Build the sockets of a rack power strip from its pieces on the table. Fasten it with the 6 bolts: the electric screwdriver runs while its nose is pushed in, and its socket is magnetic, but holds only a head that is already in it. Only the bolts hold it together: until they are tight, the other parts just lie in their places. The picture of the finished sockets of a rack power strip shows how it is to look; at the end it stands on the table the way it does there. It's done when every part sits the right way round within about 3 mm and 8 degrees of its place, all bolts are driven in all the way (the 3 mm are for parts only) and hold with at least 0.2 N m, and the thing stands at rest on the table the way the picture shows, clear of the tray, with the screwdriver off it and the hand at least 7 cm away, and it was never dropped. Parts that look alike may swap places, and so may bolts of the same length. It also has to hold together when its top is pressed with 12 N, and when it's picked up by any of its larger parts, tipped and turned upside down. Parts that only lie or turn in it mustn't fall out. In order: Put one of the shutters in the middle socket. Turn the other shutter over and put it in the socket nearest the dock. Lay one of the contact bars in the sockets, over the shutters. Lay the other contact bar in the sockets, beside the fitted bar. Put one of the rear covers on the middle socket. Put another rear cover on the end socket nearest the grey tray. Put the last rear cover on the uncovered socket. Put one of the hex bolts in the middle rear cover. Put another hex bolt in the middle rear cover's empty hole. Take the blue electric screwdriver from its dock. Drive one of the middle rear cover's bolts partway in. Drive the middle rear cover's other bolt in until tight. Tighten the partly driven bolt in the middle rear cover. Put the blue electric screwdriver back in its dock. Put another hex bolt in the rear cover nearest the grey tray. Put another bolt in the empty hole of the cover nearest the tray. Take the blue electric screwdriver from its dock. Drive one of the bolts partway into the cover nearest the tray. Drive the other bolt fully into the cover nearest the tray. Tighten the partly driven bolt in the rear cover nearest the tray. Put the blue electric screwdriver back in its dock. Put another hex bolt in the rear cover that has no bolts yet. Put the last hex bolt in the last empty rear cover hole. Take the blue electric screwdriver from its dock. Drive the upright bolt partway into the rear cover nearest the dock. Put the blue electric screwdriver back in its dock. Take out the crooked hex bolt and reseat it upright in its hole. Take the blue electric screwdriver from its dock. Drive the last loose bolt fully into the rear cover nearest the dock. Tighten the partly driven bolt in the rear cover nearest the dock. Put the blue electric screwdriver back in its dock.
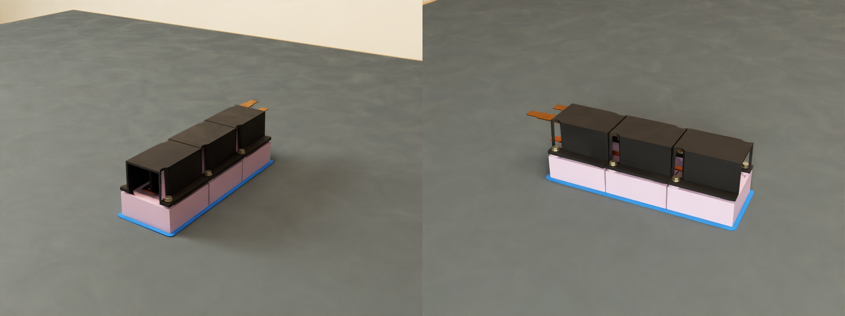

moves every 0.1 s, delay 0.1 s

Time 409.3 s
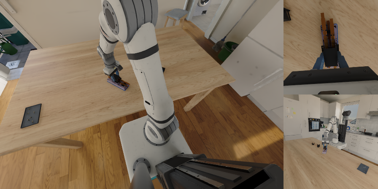C560 R452644370499600502445501416037e493523315

R500510500
hold
hold
hold
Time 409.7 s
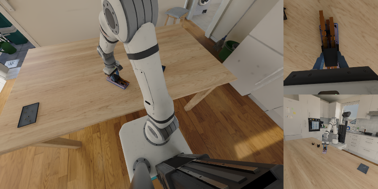C560 R452644370499600503445501416037e493524315

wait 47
R501500500
hold
R500500500
hold
hold
hold
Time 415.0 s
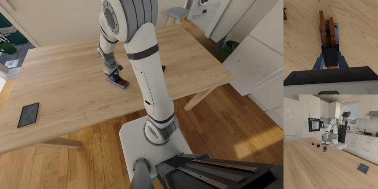C560 R452644370499600502445501416037e493524315

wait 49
R500500500500500502500
hold
R500500500500500502500
R500500500
hold
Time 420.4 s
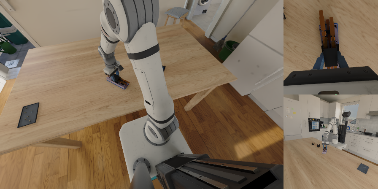C560 R452644370496600502445500416037e494524315

hold
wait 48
R500502500e501504498
R500505500
R500506500e501508499
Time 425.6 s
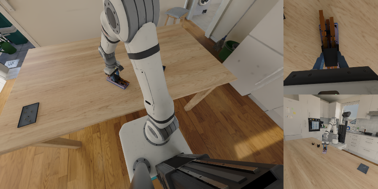C560 R452644370496600502445500416037e494524315

hold
hold
R500501500
hold
